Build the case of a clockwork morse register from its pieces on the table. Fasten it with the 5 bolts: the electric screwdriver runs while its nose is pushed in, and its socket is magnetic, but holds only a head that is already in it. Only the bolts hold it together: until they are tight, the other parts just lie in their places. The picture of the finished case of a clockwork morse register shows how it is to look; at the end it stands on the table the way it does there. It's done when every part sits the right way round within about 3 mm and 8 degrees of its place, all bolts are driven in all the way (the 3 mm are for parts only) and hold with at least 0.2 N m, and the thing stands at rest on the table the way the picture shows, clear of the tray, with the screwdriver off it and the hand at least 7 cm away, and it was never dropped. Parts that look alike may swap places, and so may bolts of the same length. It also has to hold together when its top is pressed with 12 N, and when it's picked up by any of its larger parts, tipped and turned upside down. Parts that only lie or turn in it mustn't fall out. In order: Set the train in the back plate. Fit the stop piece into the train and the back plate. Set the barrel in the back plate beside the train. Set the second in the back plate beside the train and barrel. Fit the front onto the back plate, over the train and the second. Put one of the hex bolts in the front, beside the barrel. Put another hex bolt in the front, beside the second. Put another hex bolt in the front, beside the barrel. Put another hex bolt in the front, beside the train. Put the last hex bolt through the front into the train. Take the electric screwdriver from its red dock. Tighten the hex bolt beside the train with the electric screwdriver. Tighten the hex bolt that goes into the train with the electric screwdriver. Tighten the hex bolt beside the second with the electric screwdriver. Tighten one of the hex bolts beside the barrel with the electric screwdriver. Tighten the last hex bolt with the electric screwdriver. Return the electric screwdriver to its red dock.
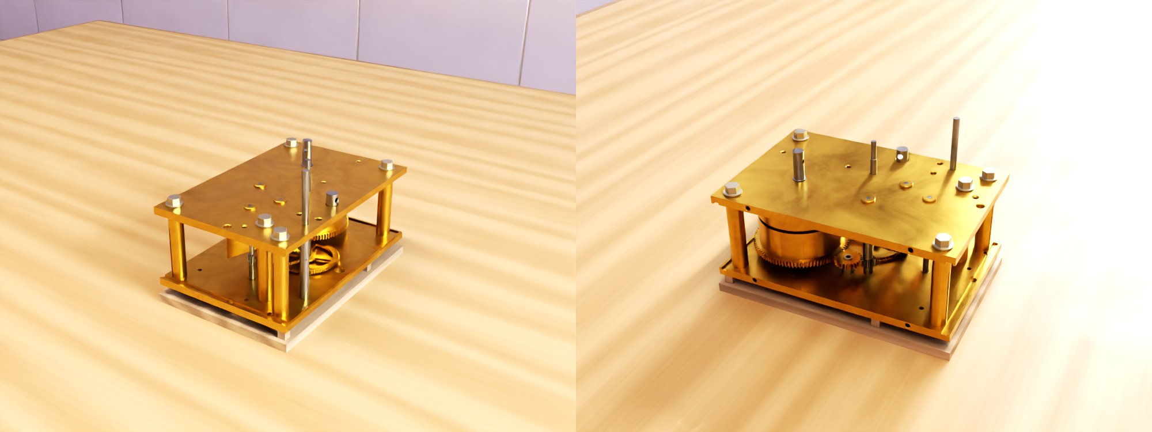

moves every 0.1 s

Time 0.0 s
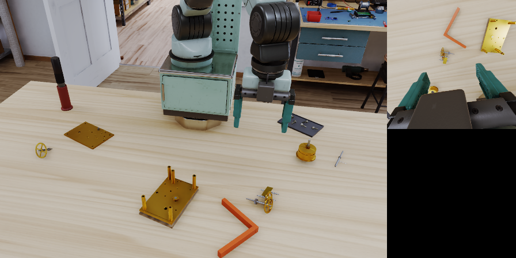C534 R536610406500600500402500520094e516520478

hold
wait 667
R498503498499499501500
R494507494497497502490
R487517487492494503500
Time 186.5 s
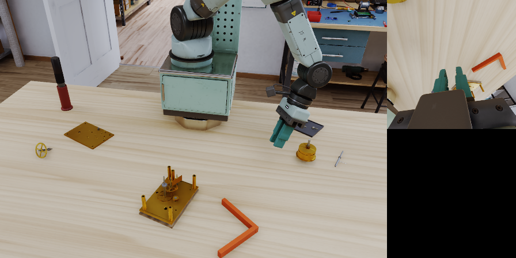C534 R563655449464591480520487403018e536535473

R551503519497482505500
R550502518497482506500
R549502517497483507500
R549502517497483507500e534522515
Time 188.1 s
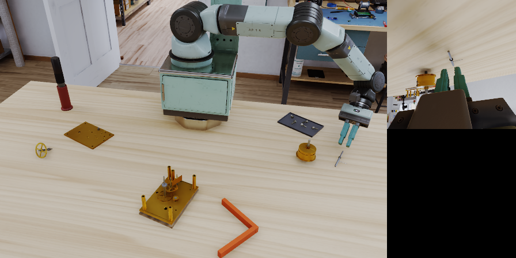C534 R625675472460572443582500443014e584582503

R500518499
R500510500
hold
hold
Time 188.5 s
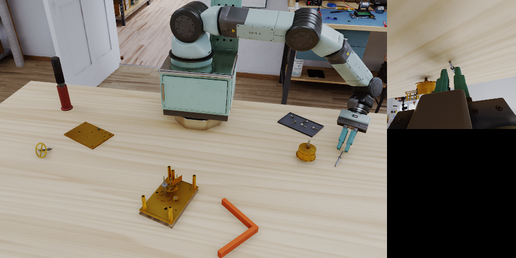C534 R625679472460572443582500443014e584586504

hold
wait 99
R500501499
R501502498
R501503498
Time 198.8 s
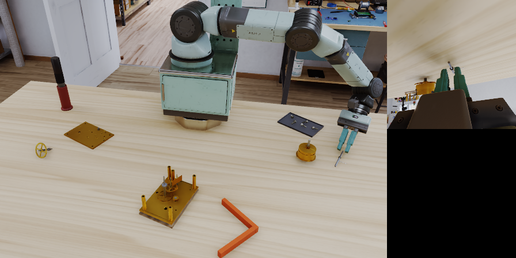C534 R625679471460572443582500443014e584587504

R501503499
R500504500
R500504500
R500504500
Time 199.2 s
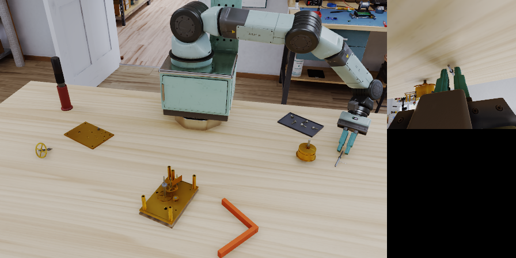C534 R625681471460572443582500443014e584588504

R500503500
R500502500
R501502500
R500502500
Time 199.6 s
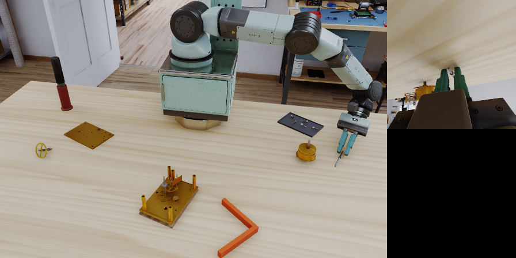C534 R626682471460572443582500443014e584590504

R499502500
R499503500
R500500500
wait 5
R499500500500500500486
hold
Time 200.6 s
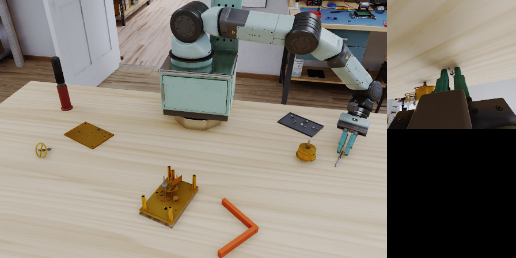C534 R625682471460572443582500443014e584589504

hold
hold
hold
hold
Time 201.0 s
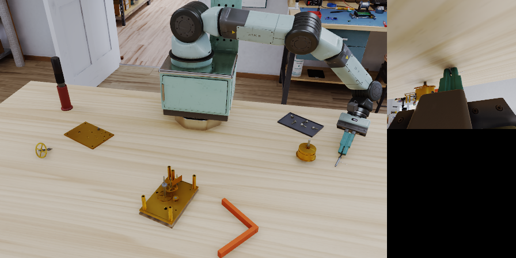C534 R625682471460572443582500443003e584589504

R500499500
R501497500
R501493500
R500489500
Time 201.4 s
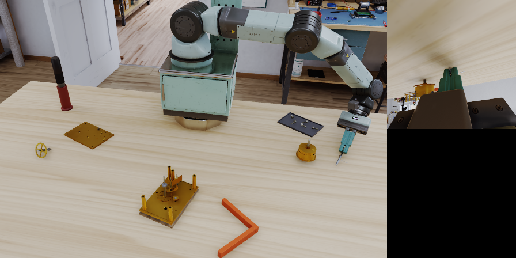C534 R626680471461572443582500443003e584588504

R500488500
R500489500
R500491500
R500495500
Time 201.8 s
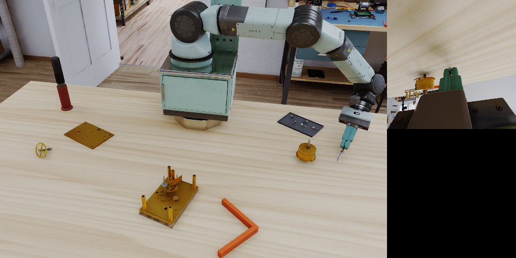C534 R626676471461572443582500443003e584584504

R500497500
hold
hold
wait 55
R499500498500500501500
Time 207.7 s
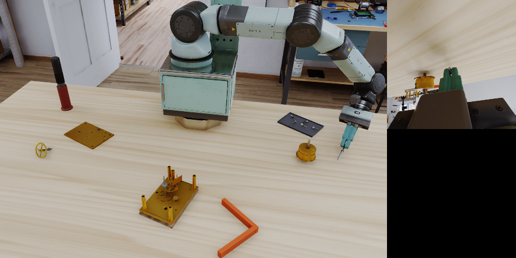C534 R625675471460572443582500443003e584583504

R496499496501501501500
R488498490504502502500
R478496481508504504500
R470494475511506505500
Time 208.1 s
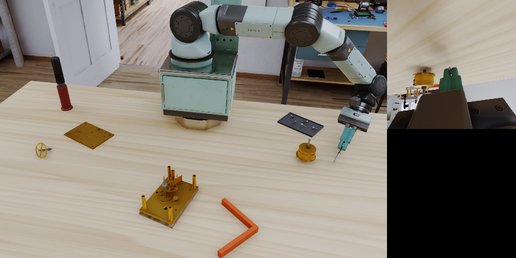C534 R620674466456574449580507440003e581581498

R464491471513506505500
R459490469514507505500
R458491472515507504500
R457492474515507503500
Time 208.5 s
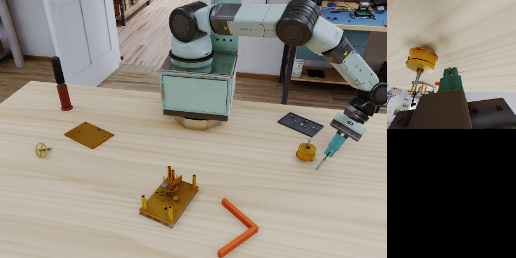C534 R603670453447579470573525436003e570574481

R456491476515508502500
R456491479516508501500e462491464
R455490481517508499500
R455490483516509498500
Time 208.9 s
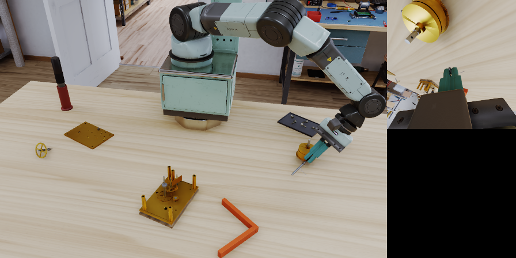C534 R583666444444583497565542436003e554569466

R455490485516509496500
R453491486516509495500
R453491488515509493500
R455489491514509491500
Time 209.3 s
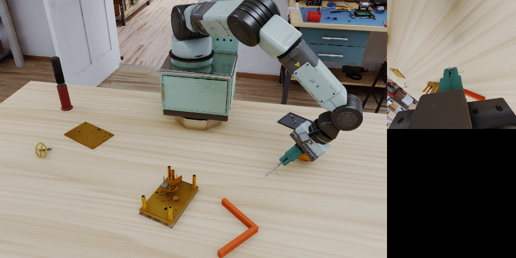C534 R563662438452585524560551439003e533564455

R454487492514510490500
R455487493513511489500
R454488494512511487500e435495491
R455488495510512485500
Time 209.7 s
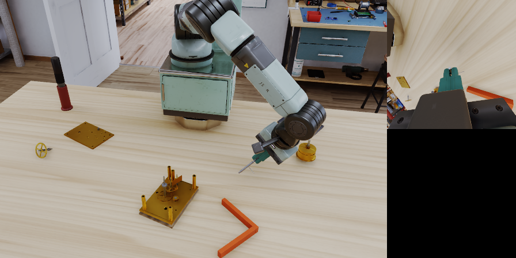C534 R542657435473584546560552440003e506560449

R454488494509513484500
R454487494507513483500
R455487497505513483500
R457488499502513483500
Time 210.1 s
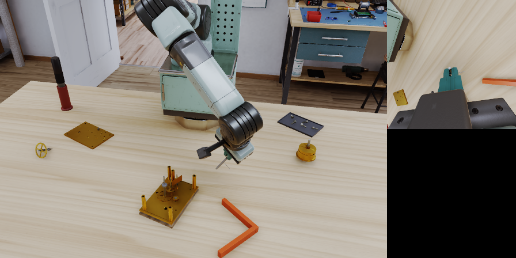C534 R522651433505582558560544433003e477558452

R455488499500515482500
R455487499498515483500
R454486498496515484500
R454487499494516484500
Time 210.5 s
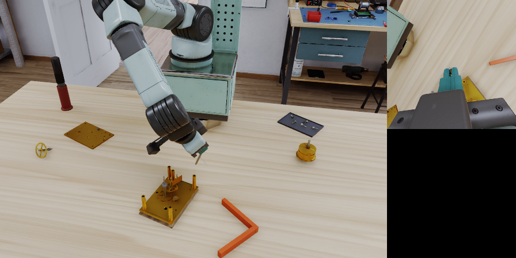C534 R502645432538578550552527419003e450556465

R454490500492516485500
R456498501491516488500
R458508502491515490500
R465518503492512492500
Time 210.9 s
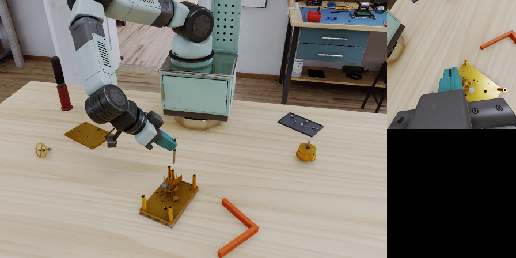C534 R483644432563573528534506406003e429558483

R479526502495507496500
R490530502497504499500
R496531501
R499526501500500500500
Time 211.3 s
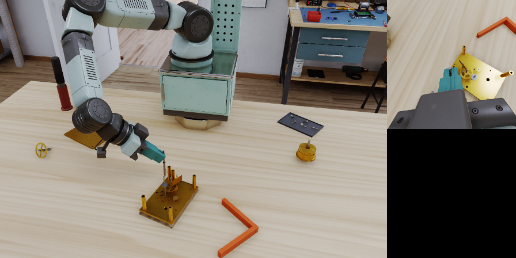C534 R477657433568571519527500404003e423567487

R500516500
R500509500
hold
hold
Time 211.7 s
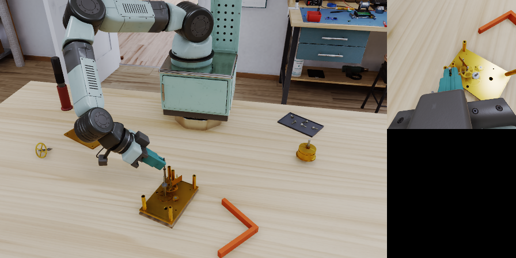C534 R477662433568571519527500404003e423570486

hold
hold
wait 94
R499501499
hold
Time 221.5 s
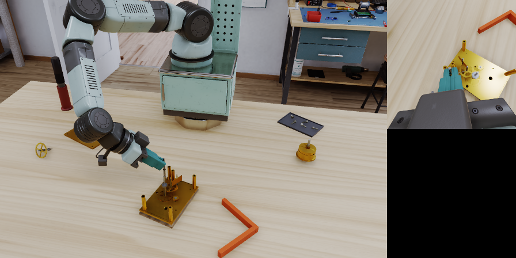C534 R477662433568571519527500404003e423570485

hold
R500501501
R500502501
R500502500
R499502499
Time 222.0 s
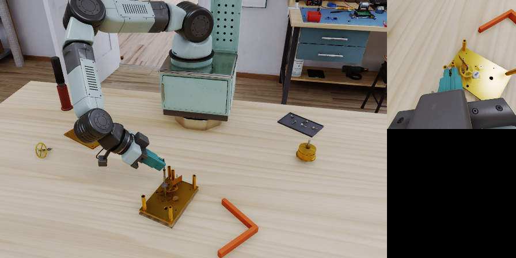C534 R477662433568571519527500404003e423571485

R500502499
R500500500
hold
hold
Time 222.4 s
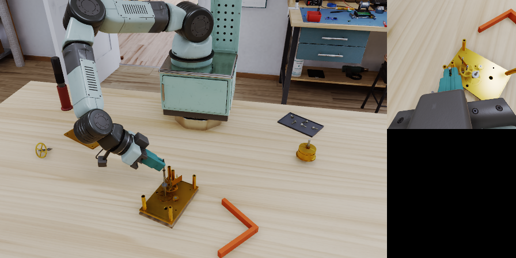C534 R476662433568571519527500404003e423571485

hold
hold
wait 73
R501500500
hold
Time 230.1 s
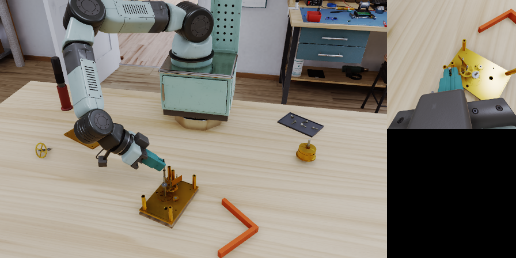C534 R477662433568571519527500404003e423571485

R501500499
R501501499
R500502500
R500503500
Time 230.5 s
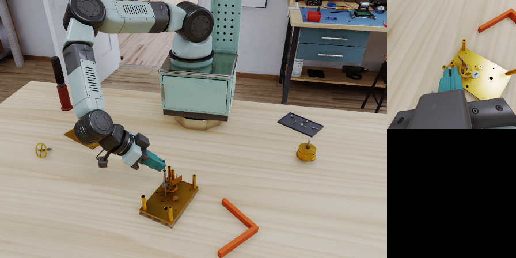C534 R477663433568571519528500404003e423571485

R500503499
R500502499
R500502500
R500502500
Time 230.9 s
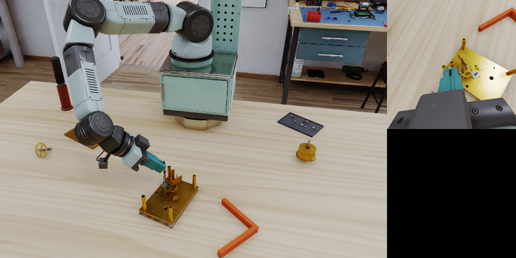C534 R477664433568571520528500404003e424572485

R500500500
hold
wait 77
R500500500500500500514
R500500500500500500512
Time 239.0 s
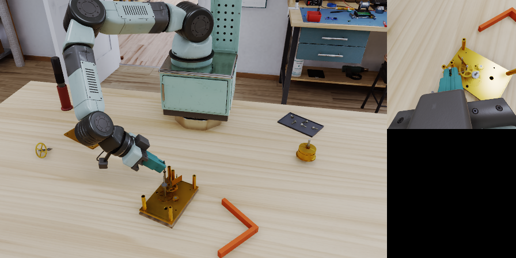C534 R477664433567571520528500404004e424572485

hold
hold
hold
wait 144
R500498500
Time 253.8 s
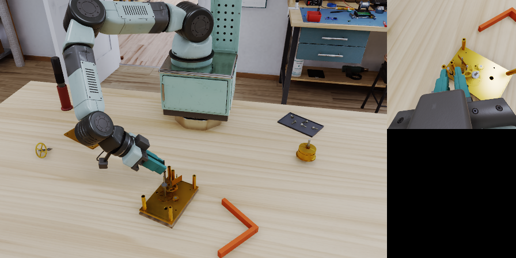C534 R477664433568571519528500404015e423572485

R500493500
R500485500
R500471500
R503462501501501501500
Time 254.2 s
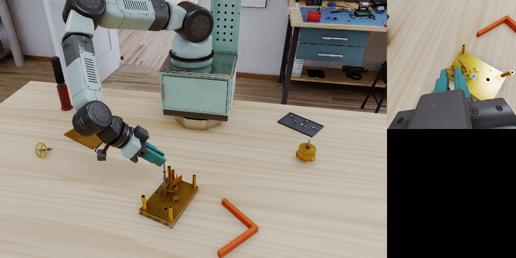C534 R477654433567571519527500404015e424567486

R511463504503504503500
R522472507506508505500
R534486510509512509500
R543498513511516512500
